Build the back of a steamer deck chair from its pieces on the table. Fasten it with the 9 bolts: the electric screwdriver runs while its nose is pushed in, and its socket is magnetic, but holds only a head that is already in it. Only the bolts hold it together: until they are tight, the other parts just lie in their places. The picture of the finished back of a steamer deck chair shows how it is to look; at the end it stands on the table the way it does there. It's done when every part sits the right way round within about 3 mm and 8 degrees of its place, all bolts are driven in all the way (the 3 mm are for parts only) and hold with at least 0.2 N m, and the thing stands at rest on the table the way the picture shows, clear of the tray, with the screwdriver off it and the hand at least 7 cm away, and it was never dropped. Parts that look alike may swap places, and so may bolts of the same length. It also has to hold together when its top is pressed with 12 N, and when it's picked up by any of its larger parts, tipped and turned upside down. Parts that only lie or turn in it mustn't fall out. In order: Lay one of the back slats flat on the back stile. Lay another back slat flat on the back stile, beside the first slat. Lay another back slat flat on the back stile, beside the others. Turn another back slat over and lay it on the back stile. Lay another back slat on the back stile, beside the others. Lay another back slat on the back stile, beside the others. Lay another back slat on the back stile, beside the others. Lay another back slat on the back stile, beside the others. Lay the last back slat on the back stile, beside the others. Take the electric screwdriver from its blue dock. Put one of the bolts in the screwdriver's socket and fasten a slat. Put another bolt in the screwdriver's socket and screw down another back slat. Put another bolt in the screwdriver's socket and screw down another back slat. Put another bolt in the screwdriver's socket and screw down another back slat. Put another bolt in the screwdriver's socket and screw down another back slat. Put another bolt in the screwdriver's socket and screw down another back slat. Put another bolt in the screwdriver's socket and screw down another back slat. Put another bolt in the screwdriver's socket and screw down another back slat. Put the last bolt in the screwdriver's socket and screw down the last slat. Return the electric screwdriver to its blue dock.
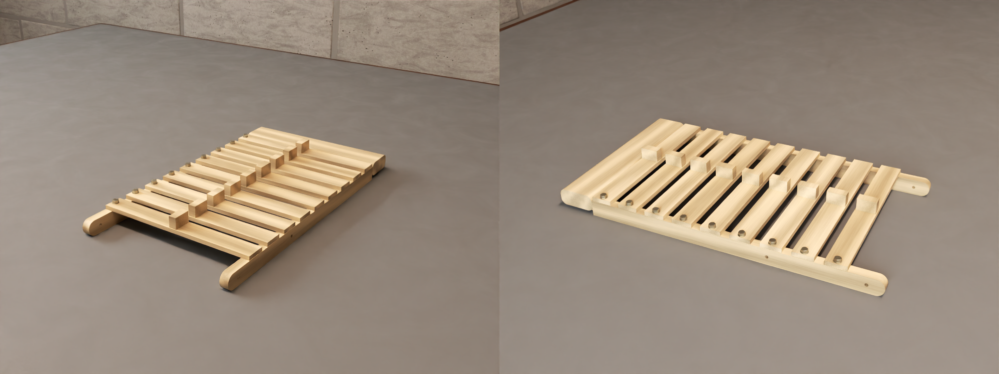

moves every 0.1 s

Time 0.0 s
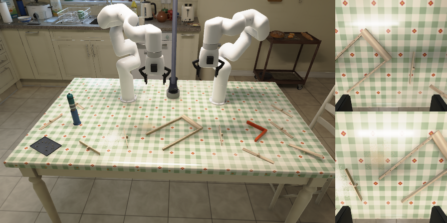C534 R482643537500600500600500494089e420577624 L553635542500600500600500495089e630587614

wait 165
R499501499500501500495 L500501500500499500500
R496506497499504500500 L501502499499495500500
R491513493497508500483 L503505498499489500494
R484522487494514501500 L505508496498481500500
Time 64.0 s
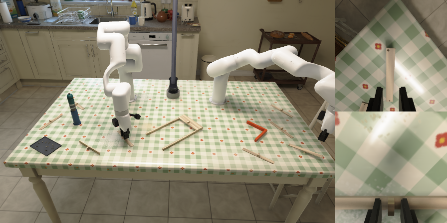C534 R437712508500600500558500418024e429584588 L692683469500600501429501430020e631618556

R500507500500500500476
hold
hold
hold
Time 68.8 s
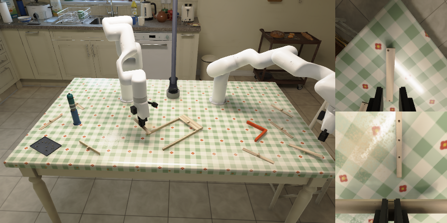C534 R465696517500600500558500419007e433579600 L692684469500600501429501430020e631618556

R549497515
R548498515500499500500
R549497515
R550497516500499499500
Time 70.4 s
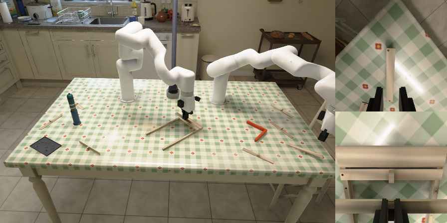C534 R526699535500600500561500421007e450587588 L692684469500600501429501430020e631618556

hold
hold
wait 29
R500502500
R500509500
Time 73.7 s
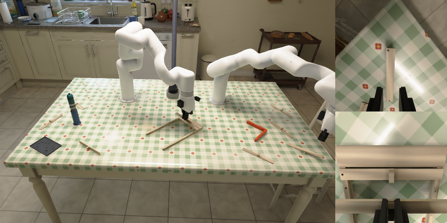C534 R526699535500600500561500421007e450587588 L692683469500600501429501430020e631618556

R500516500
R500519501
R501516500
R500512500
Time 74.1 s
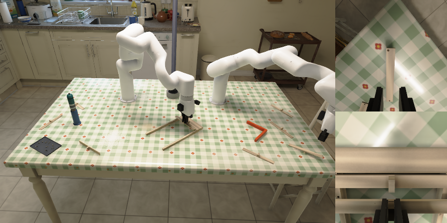C534 R526706535500600500561500421007e452590585 L692683469500600501429501430020e631618556

R499509500
R500506500
R500505500
hold
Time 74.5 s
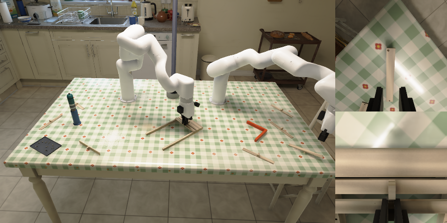C534 R526709535500600500561500421007e452591584 L692683469500600501429501430020e631618556

hold
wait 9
R500502500
R500502500500500500514
R500502500500500500513
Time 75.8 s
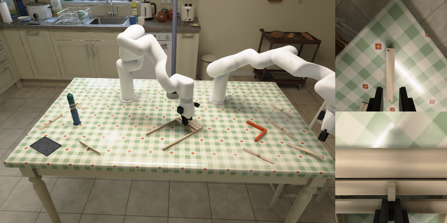C534 R526709535500600500561500421007e453591583 L692684469500600501429501430020e631618556

hold
hold
hold
hold
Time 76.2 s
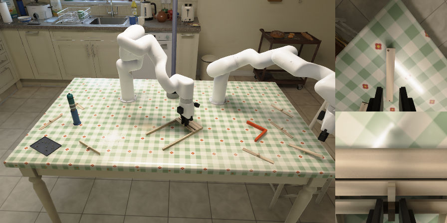C534 R526710535500600500561500421020e453591583 L692683469500600501429501430020e631618556

R500498500
R500494500
R500489500
R500485500
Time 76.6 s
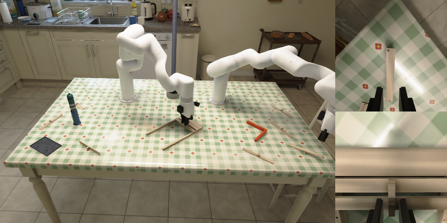C534 R526707535500600500561500421020e452590584 L692683469500600501429501430020e631618556

R500482500
R501482500
R501487500
R500491500
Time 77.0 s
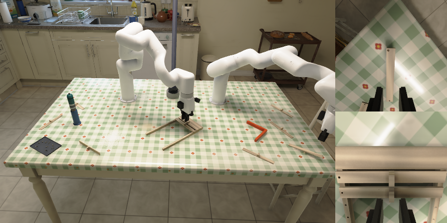C534 R526700535500600500561499421020e450588587 L692683469500600501429501430020e631618556

R499495500
R500498500
hold
R500500500
hold
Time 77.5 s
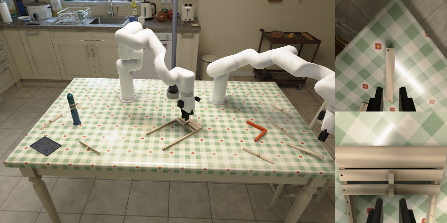C534 R526699535500600500561500421020e450587588 L692684469500600501429501430020e631618556

Re496501495
hold
hold
hold
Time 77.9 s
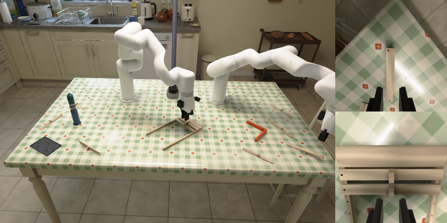C534 R526699535500600500561500421020e449588587 L692683469500600501429501430020e631618556

hold
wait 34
R496500498500503500500
R490500496499506501500
R480500491499512502500
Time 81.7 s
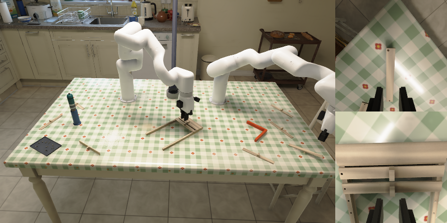C534 R524699534500600499557500418020e448587587 L692684469500600501429501430020e631618556

R471500489499517503500
R461500484498522503500
R457500482498525504504
R455499480499526504500
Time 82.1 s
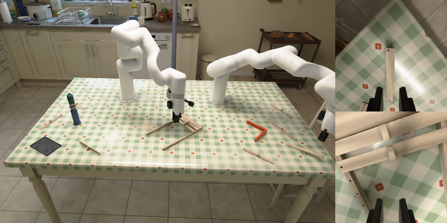C534 R509699528495600498530499404020e444585591 L692684469500600501429500430020e631618556

R453500482500527505500
R452500482500528505497
R454498482500527505500
R453498482500527505500
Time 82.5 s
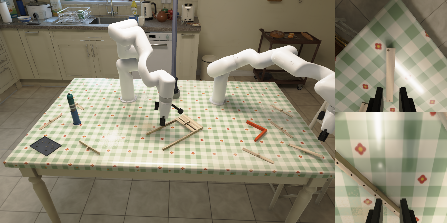C534 R489699521487599501489500401022e441583592 L692684469500600501429500430020e631618556

R457498483501526504500
R456498482501526504500
R452499482502527505500
R453499482502527505500
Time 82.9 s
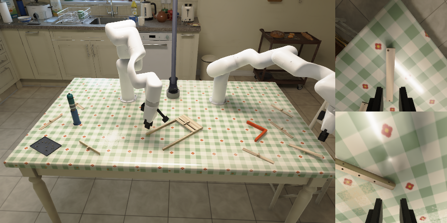C534 R469698514483598509452500412022e438584590 L692683469500600501429501430020e631618556

R455498482503526504505
R455498482503526503500
R455498481503527503500
R455500481504527503500
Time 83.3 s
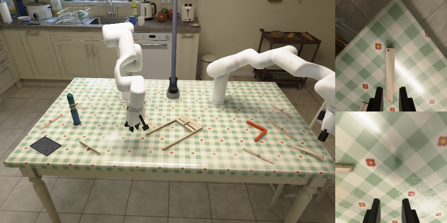C534 R450697506484597520421500438026e435586584 L692683469500600501429501430020e631618556

R455500481504527503497
R455499482504526502500
R455497483504527501500
R453496483505527501500
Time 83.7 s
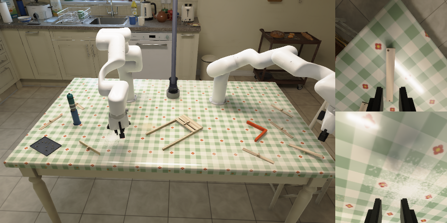C534 R430697499492595531403500474024e431591576 L692683469500600501429501430020e631618556

R456496483505526501500
R456498483505527500500
R453499482504528500500
R454499482504527499500
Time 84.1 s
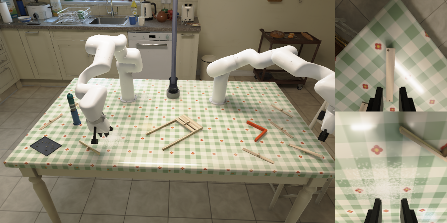C534 R410695492505593538401500514024e424599566 L692683469500600501429501430020e631618556

R457500482505526499500
R457502483505525499500
R460505484504523498500
R471509487502518498500
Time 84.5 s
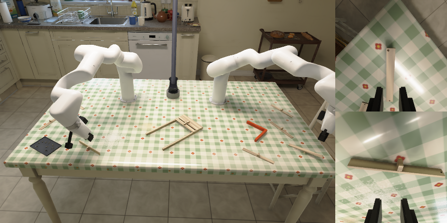C534 R392696485521590539413499549024e413613557 L692683469500600501429501430020e631618556

R481513491501512499500
R490513495501506499500
R495511499
R499507500
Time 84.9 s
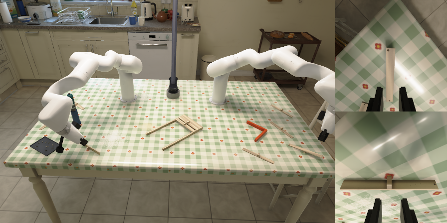C534 R387701483527589538419500558024e408621555 L692683469500600501429501430020e631618556

hold
hold
hold
hold
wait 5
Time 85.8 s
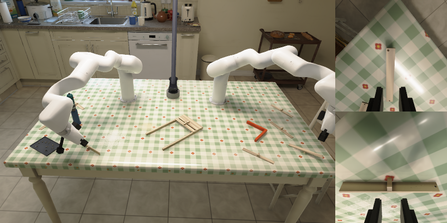C534 R387702483526589537419500558024e408621555 L692683469500600501429501430020e631618556

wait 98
R501503500
R502509500
R503515501499501500500
R502518501
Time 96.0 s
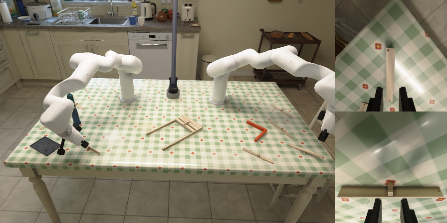C534 R387705483527589537419500559023e409621554 L692683469500600501429501430020e631618556

R501516500
R501514500
R501512501500500500494
R500508500
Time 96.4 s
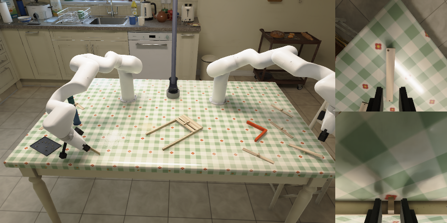C534 R388712483527589537419500559024e409623554 L692683469500600501429501430020e631618556

R500506499500500500476
hold
hold
hold
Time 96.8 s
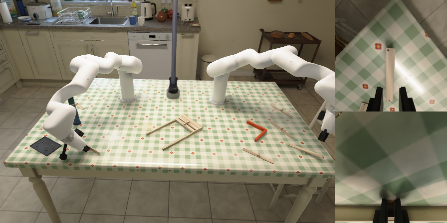C534 R388713483527589537419500559007e408624553 L692683469500600501429501430020e631618556

hold
hold
hold
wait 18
R500499500 L500501500500500500503
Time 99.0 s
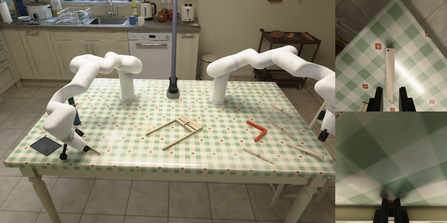C534 R388713483527589537419500559007e408624553 L692683469500600501429501430020e631618556

R500495500 L500504500
R500491500499500501500 L499508501500500500509
R500486500496502503500 L499514501500500501500
R501485501492505506500 L499518501501500501506
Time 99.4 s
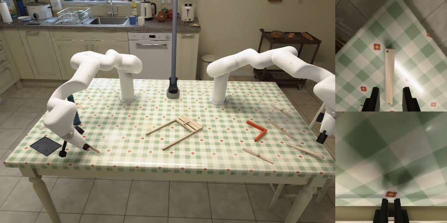C534 R388709483525591533420500561007e410620555 L692688469499600501429500430031e631618556

R500486502488510511500e515451526 L499522501
R501490504484513515500 L498522500501500501500
R502493505481515518500 L499519500500500501503
R502496506480516521500 L500518501501500501504
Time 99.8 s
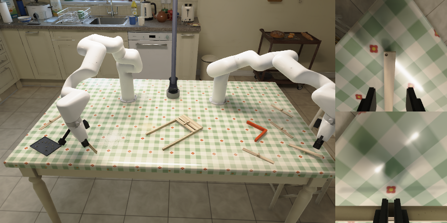C534 R388705484507599507434499575007e418599567 L692697470498600502429500430038e632621555

R501499506481515523500 L500512501
R503502506482514524500 L500506500
R506504504483512526500 L500503500
R506506504484511527500
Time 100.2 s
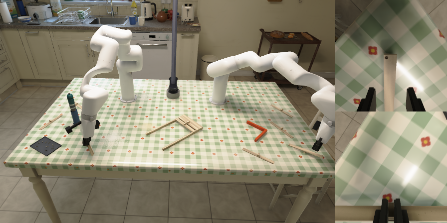C534 R389706487471595485451499587007e431590577 L692700470497600503429500430038e632622554

R508508503485510527500
R507508504486511529500
R508505503486511530500e599553501
R507501501487510530500 L500500500
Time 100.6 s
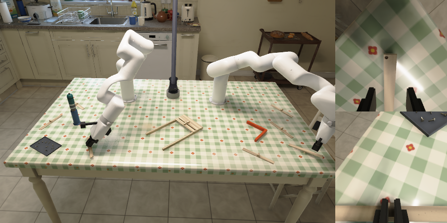C534 R392709489434572476466499594007e462602575 L692700470498600503429500430038e632622554

R505501500489509528500
R504503500492507524500
R504506501495505517500
R502505501497503510500
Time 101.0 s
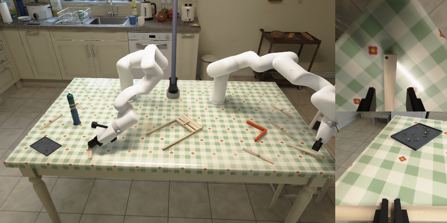C534 R394710489415547477475500597007e485626579 L692699470498600503429500430038e632622554

R500503500
R501503500500500502500
hold
R501501500500500500517
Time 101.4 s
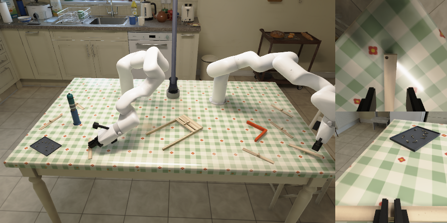C534 R394711489413545478475500597007e487630580 L692699470498600503429500430038e632622554

hold
hold
hold
hold
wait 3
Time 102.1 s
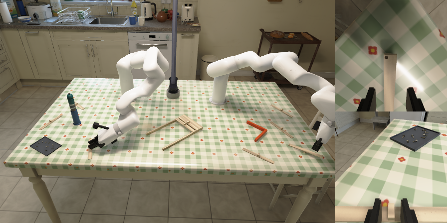C534 R394711489413545478475500597024e487630580 L692699470498600503429500430038e632622554

R499499500501500498500
R498497499502500494500
R496494499503500489500
R497493499505500480500
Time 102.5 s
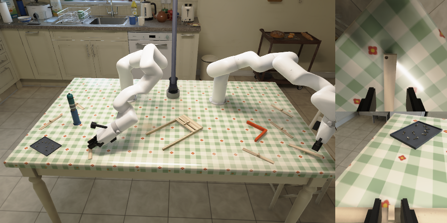C534 R394710489418553479475499597024e483623578 L692699470498600503429500430038e632622554

R496492500508501473500
R495490499509501469500
R497490499510500466500
R498488498509500464500
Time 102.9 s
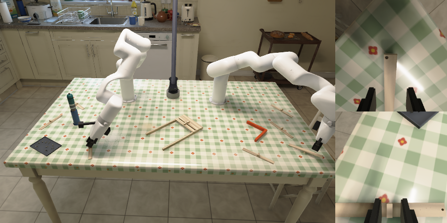C534 R392708489448584488476498597024e453597575 L692699470498600503429500430038e632622554

R499487497508500465500
R500488498508500468500
R501491499507500473500
R502495499505499481500
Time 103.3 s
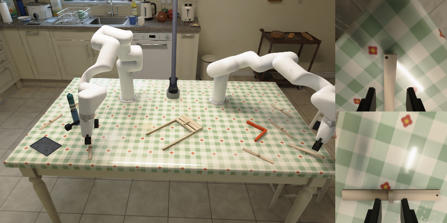C534 R391703488489599498475499597024e431591576 L692699470498600503429500430038e632622554

R500498499503500489500
R502500500502500494500
hold
hold
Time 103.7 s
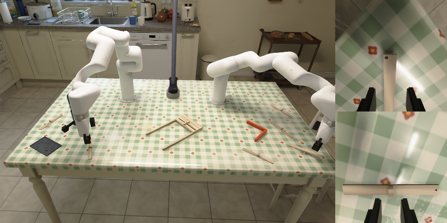C534 R391702488499600501475499597024e428592575 L692699470498600503429500430038e632622554

hold
hold
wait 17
R501502500
R501509500499500500500
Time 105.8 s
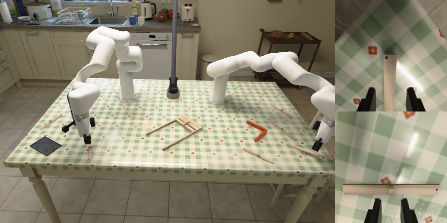C534 R392702488499600500475499597024e428592574 L692699470498600503429500430038e632622554

R501516501
R501519501
R501516500
R501514500
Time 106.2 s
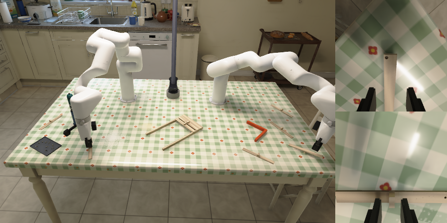C534 R392709488499600500475500597024e428594572 L692699470498600503429500430038e632622554

R500512501500500500494
R500509499
R500507500500500500476
hold
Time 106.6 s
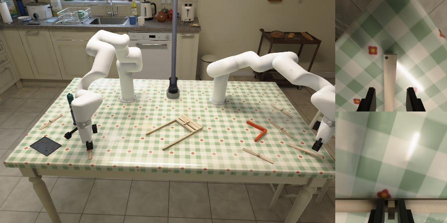C534 R392714488500600500475500597012e428596570 L692699470498600503429500430038e632622554

hold
R500500500
hold
hold
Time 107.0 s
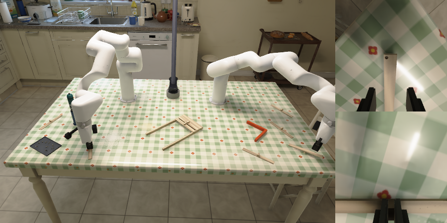C534 R392713488499600500475500597007e428596570 L692699470498600503429500430038e632622554

hold
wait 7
R500496500
R500490500
R500481500
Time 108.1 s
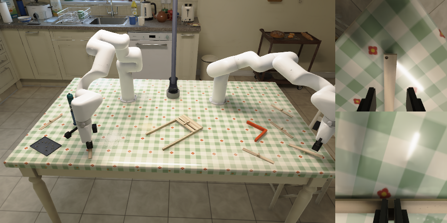C534 R392712488499600500475500597007e428595571 L692699470498600503429500430038e632622554

R502474501500500499500
R508471503500499499500
R516473505
R529483509501497500500
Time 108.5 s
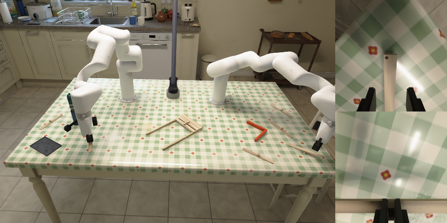C534 R396700489500600499474501597007e429590577 L692699470498600503429500430038e632622554

R538490512501496500500
R543495515500496500500
R547497516500496500500
R548498517500496500500
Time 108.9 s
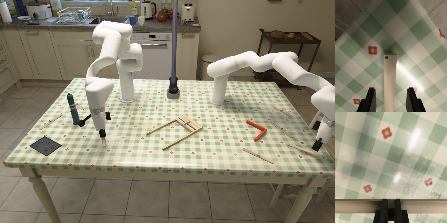C534 R413697495500600499469501595007e432585586 L692699470498600503429500430038e632622554

R548498517501495500500
R547498517500495500500
R549499518500495500500
R548499518500496500500
